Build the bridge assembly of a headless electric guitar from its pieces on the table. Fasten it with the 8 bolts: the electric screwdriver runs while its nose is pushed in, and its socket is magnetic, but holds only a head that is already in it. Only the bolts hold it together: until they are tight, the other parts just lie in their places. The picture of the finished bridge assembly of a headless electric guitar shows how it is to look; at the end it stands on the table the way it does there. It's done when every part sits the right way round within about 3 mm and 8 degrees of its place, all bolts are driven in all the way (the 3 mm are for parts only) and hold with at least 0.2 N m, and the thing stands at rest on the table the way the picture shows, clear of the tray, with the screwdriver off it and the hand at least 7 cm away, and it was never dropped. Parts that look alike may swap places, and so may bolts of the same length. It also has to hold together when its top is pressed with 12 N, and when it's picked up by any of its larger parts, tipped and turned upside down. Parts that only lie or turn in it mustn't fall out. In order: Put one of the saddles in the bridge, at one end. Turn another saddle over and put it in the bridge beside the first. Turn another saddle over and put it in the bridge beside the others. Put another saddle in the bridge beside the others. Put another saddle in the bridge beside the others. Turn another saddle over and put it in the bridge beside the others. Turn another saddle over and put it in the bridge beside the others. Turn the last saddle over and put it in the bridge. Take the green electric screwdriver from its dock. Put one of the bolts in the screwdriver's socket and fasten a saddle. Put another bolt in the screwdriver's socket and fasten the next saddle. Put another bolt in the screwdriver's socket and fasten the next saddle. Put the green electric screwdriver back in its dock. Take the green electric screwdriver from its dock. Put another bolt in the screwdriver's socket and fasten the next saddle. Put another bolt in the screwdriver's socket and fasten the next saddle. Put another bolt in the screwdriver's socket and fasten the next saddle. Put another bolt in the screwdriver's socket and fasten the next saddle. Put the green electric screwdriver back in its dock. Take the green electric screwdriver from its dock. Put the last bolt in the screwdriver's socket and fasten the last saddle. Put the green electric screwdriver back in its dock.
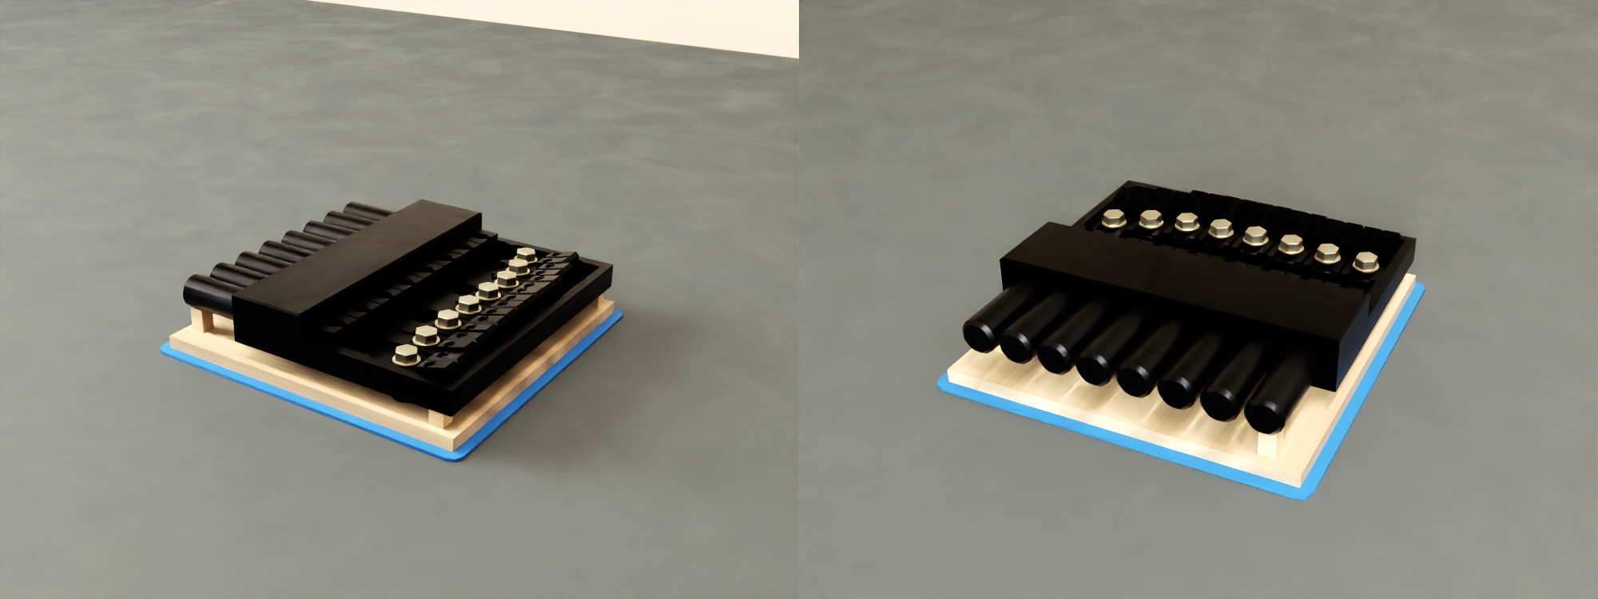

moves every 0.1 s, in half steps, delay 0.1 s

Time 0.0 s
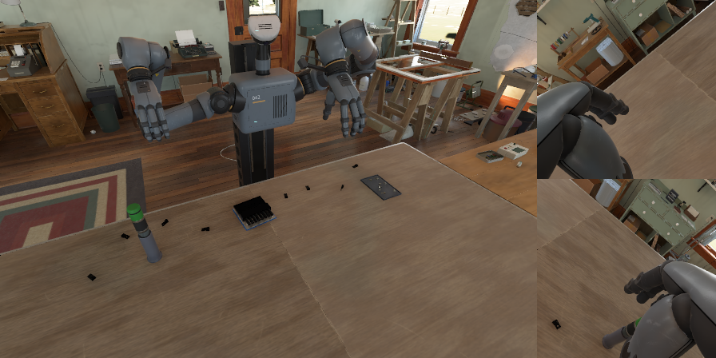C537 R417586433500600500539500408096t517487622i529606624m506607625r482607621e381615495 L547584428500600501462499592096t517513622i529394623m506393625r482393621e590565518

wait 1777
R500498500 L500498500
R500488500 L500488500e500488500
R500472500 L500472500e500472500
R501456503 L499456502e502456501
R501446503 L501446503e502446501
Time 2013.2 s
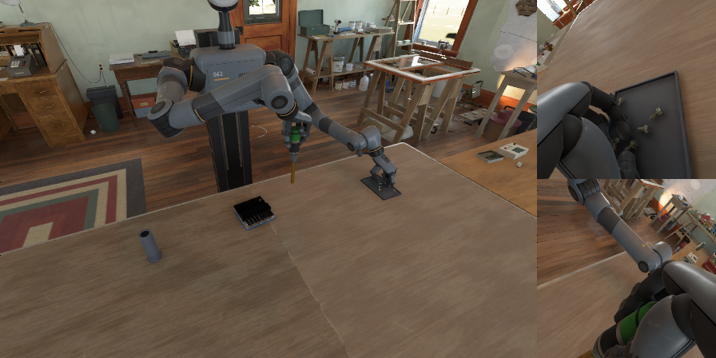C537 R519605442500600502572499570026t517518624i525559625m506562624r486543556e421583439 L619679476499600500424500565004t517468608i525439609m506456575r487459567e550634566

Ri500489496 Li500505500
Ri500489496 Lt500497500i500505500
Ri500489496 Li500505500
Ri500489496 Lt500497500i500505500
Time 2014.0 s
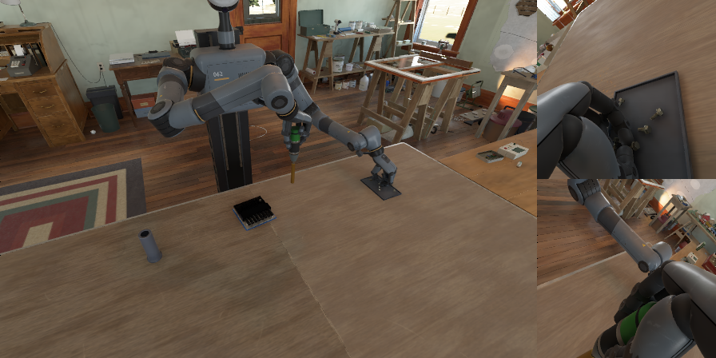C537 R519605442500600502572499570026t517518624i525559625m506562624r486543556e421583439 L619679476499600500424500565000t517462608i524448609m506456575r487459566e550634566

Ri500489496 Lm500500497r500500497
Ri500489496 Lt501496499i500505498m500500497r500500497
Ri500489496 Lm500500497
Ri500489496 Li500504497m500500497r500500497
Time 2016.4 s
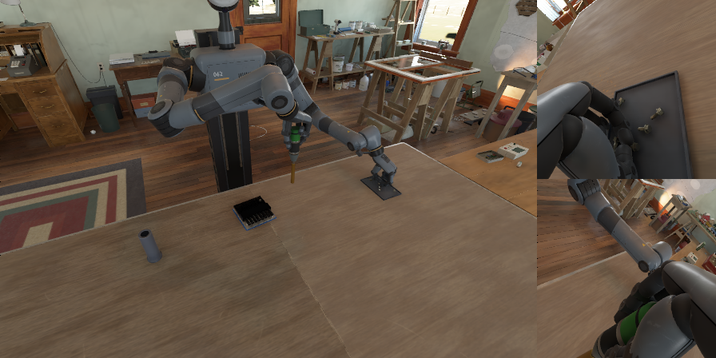C537 R519605442500600502572499570026t517518624i525559625m506562624r486543556e421583439 L619679476499600500424500565000t517461607i524448609m506456568r487458561e550634566

Ri500489496 L500482500i500504497
Ri500489496 L499476502
Ri500489496 L498472499499500502500
Ri500489496 L485478495499498508500
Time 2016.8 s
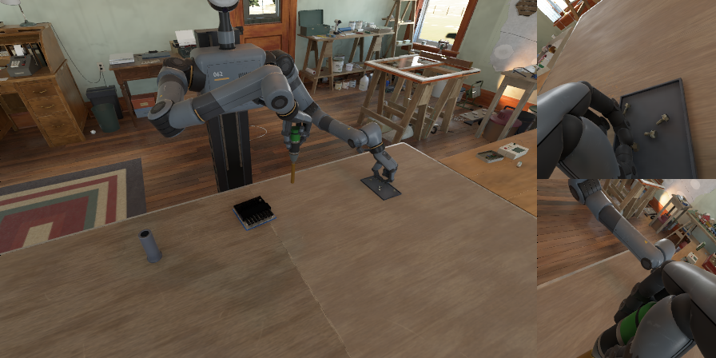C537 R519605442500600502572499570026t517518624i525559625m506562624r486543556e421583439 L619675476499600499424500565000t517461607i524448609m506456568r487458561e551633566

Ri500489496 L468488488495498517500
Ri500489496 L449492482490496526500
Ri500489496 L436490481488496532500
Ri500489496 L433490479487496534500
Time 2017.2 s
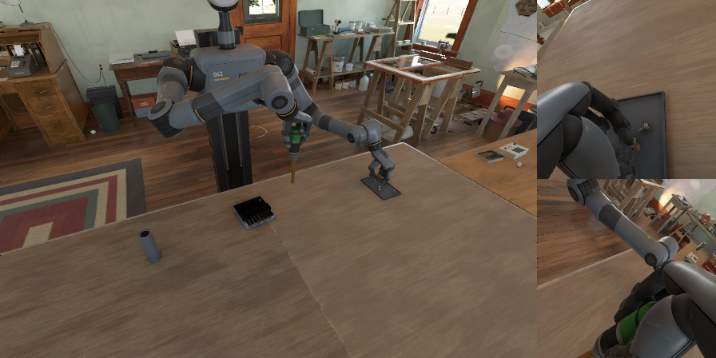C537 R519605442500600502572499570026t517518624i525559625m506562624r486543556e421583439 L610672472485599494423492564000t517461607i524448609m506456568r487458561e550634565

Ri500489496 L433490479486494536500t501498500
Ri500489496 L435490480486494536500
Ri500489496 L435490480485496535500
Rt501529492i500489496 L434490482485496535500
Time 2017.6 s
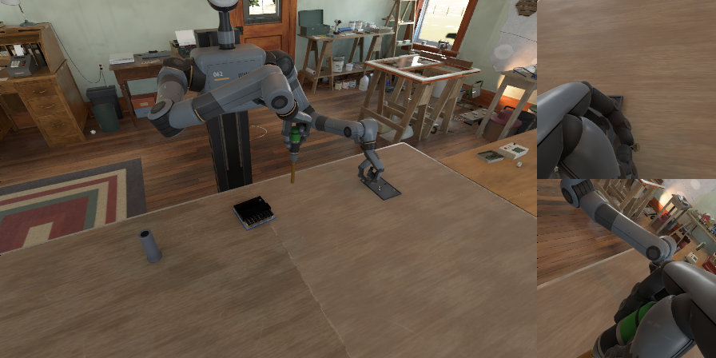C537 R519605442500600502572499570026t517518624i525559625m506562624r486543556e421583439 L595669468461590483425479562000t517461607i524448609m506456568r487458561e545637564

Ri500489496 L432492481485494535500
Ri500489496 L429494482485494533500
Rt502529492 L429494482485494535500
L429494482485496535500
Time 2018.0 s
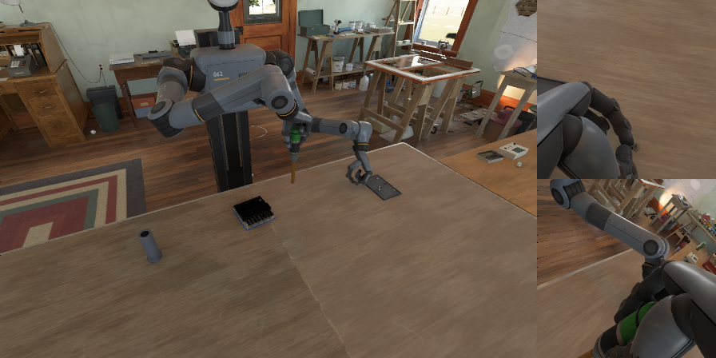C537 R519605442500600502572499570026t516518624i525559625m506562624r486543556e421583439 L580666463441575472429467562000t517461607i524448609m506456568r487458561e538640563

L428494479483496534500
L431494478484494532500e461510505
L430494480484494532500e475504517
L430494480483496534500e479502523
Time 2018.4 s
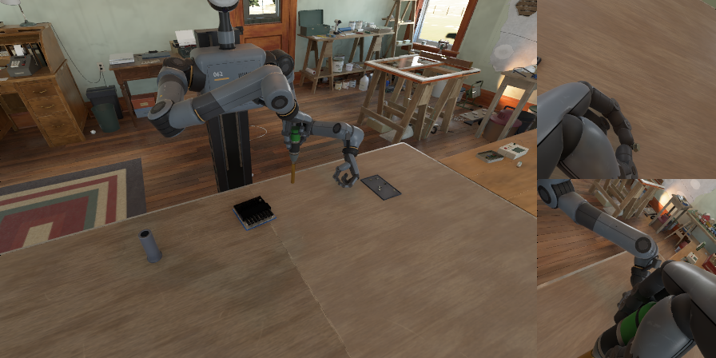C537 R519605442500600502572499570026t516518624i525559625m506562624r486543556e421583439 L565664459426554461436458564000t517461607i524448609m506456568r487458561e529643563

L430494480481496533500e482500525
Rt503529492 L428492479481494533500e486498531
L427492481481494533500e481500529
L426494480481494533500e479500523
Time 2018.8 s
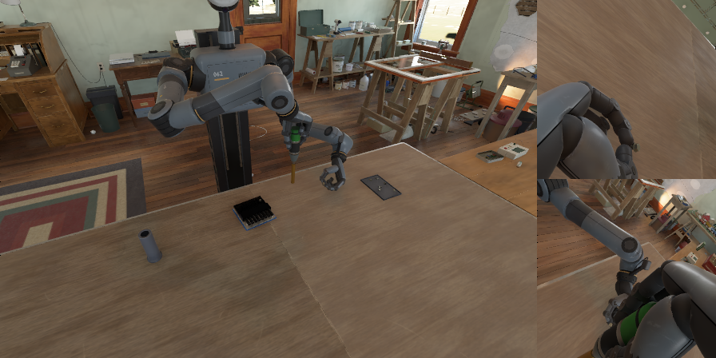C537 R519605442500600502572499570026t516518624i525559625m506562624r486543556e421583439 L550662454417529452445452568000t517461607i524448609m506456568r487458561e525643569

L425494478479494532500e485496524
L426492480479496532500e485496520
L431492483482496531500e483500514
L442492483484496526500e491500511
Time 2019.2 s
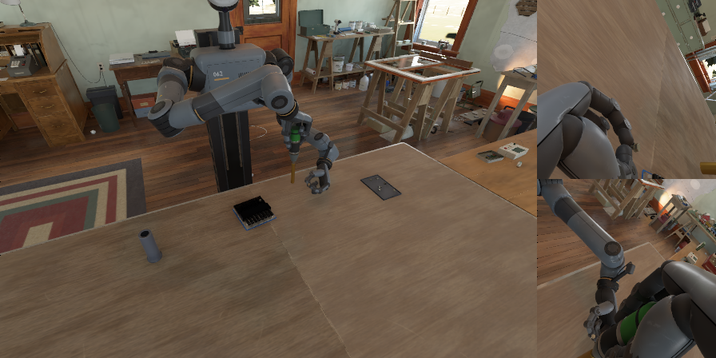C537 R519605442500600502572499570026t516518624i525559625m506562624r486543556e421583439 L534659450415501447454450573000t517461607i524448609m506456568r487458561e521643573

L453494483487496518500e503498508
L453492477493498510500e510498502
L451488472
L459486473
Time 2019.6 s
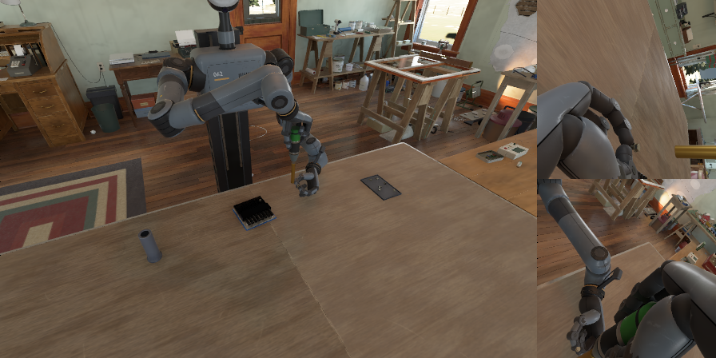C537 R519605442500600502572499570026t517518624i525559625m506562624r486543556e421583439 L523657445417487446458450576000t517461607i524448609m506456568r487458561e521643575

L471490481
L484494491
hold
hold
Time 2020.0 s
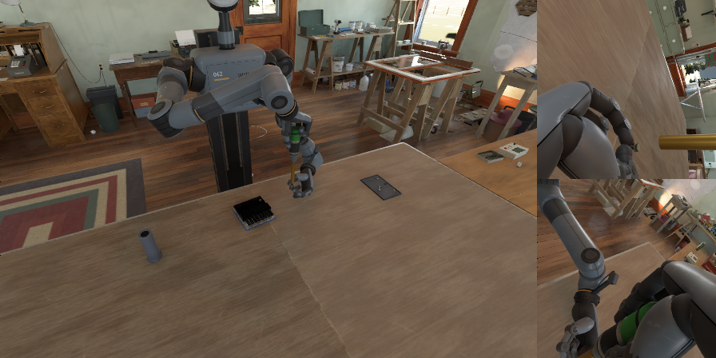C537 R519605442500600502572499570026t517518624i525559625m506562624r486543556e421583439 L518656442417487446458450576000t517461607i524448609m506456568r487458561e520644572

hold
hold
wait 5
Ri500490497
hold
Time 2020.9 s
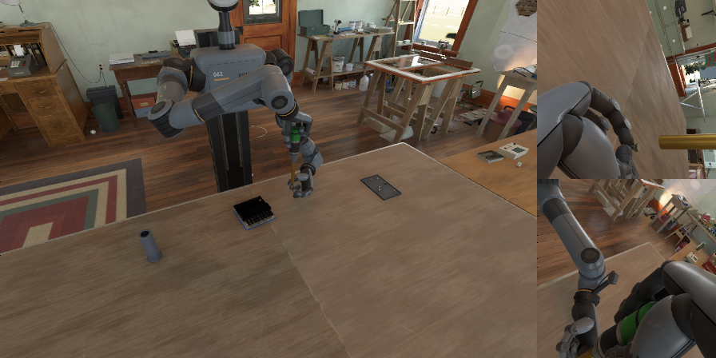C537 R519605442500600502572499570026t517518624i525559625m506562624r486543556e421583439 L518656442417487446458450576000t517461607i524448609m506456568r487458561e519644572

hold
Ri500489496
Ri500489496
Ri500489496
Ri500489496
Ri500489496
Ri500489496
Ri500489496
Ri500489496
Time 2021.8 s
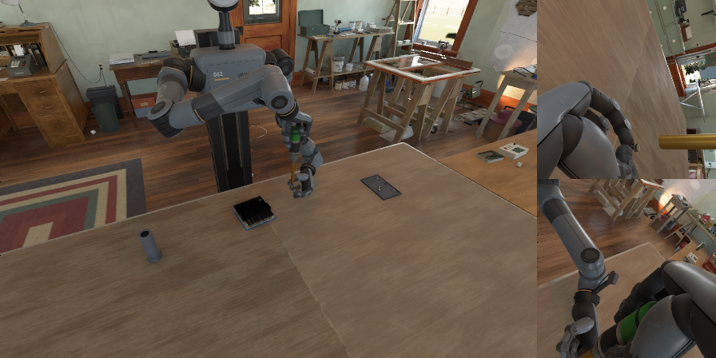C537 R519605442500600502572499570026t517518624i525559625m506562624r486543556e421583439 L518656442417487446458450576000t517461607i524448609m506456568r487458561e519644572

Ri500489496
Ri500489496
Ri500489496
Ri500489496
Ri500489496
Ri500489496
Ri500489496
Ri500489496
Ri500489496
Ri500489496
Ri500489496
Ri500489496
Ri500489496
Ri500489496
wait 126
L498498499
L501492494
L500484489
L501480492
L499482497
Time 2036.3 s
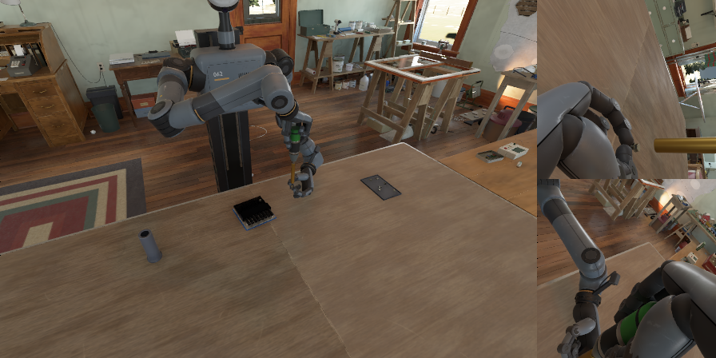C537 R519605442500600502572499570026t517518624i525559625m506562624r486543556e421583439 L518654440417487446458450576000t517461607i524448609m506456568r487458561e520644571

L500484500
L499488502
L501490503
L500494500
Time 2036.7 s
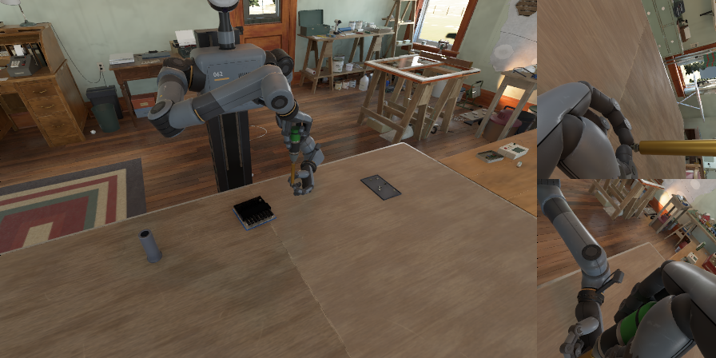C537 R519605442500600502572499570026t517518624i525559625m506562624r486543556e421583439 L518651440417487446458450576000t517461607i524448609m506456568r487458561e520644571

L500496500
Li500505497
hold
hold
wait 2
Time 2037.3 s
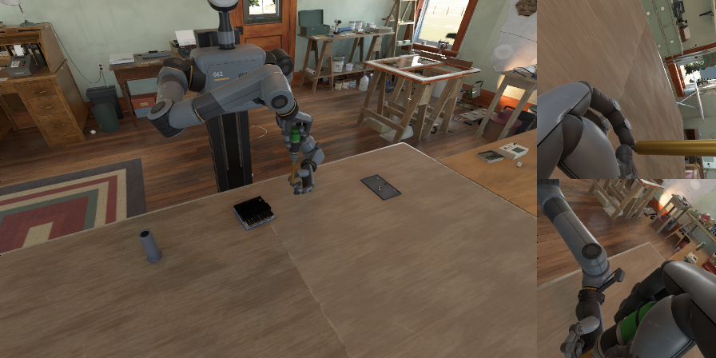C537 R519605442500600502572499570026t517518624i525559625m506562624r486543556e421583439 L519650440417487446458450576000t517461607i524449609m506456568r487458561e520644571

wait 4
R500500500500512500500
R500500500500526500500
R500498500500532500500i500490497
R502498501500532500500
